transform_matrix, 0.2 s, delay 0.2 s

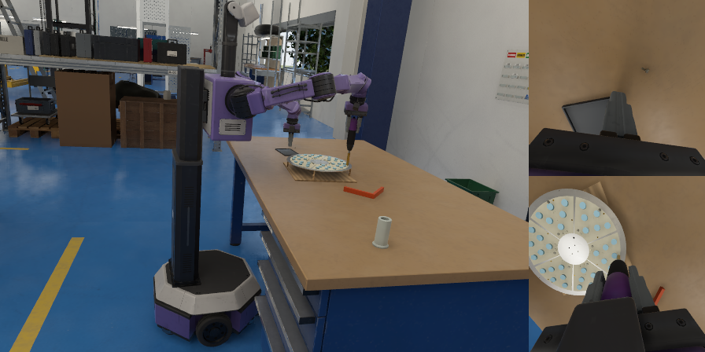R 612 -122 230, 6 16 -99, 94 -34 0, 35. L 531 416 32, 0 0 -100, 94 -33 0, 0. Base. Camera -311 -1701 523, 30 91 -29, 95 -29 8
right matrix: 0.338 0.939 0.062 0.612 0.925 -0.344 0.159 -0.122 0.171 0.004 -0.985 0.230; gripper: 0.035
left matrix: 0.332 0.943 0.003 0.531 0.943 -0.332 -0.002 0.416 -0.001 0.003 -1.000 0.032; gripper: 0.000
base: 0.000 0.000 0.000

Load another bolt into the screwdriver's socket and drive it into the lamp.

right matrix: 0.338 0.939 0.062 0.610 0.925 -0.344 0.159 -0.119 0.170 0.004 -0.985 0.231; gripper: 0.000
left matrix: 0.332 0.943 0.004 0.530 0.943 -0.332 -0.001 0.415 0.000 0.004 -1.000 0.021
